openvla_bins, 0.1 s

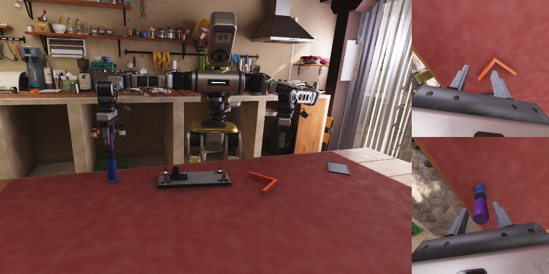R -402 11 1061, -3 96 28, 3 28 -96, 55. L 337 26 1135, -3 96 29, -27 27 -92, 51. Base. Camera 1274, 3 -96 -29

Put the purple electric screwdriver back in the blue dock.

128 116 124 128 128 128 127 128 128 128 128 128 128 117 128 128 128
